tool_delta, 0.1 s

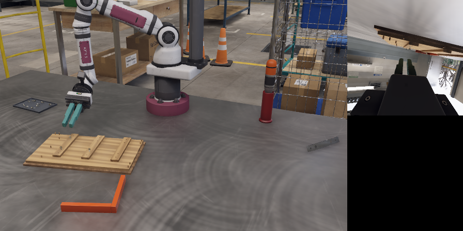R -339 489 1030, -9 29 -95, 99 10 -6, 10. Camera 1318, 0 41 91, 100 1 0

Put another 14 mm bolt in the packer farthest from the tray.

R489473472498509467500
